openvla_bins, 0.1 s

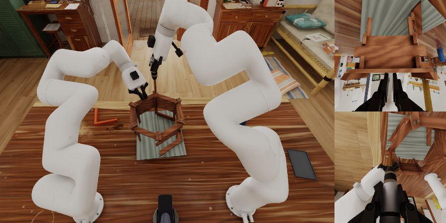R -59 -215 744, -35 65 68, 21 76 -62, 29. L -128 -85 855, 50 87 -1, 81 -46 37, 10. Camera 804, 0 -64 -77

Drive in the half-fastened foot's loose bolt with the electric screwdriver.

128 129 128 128 128 128 1 128 128 128 128 128 128 30
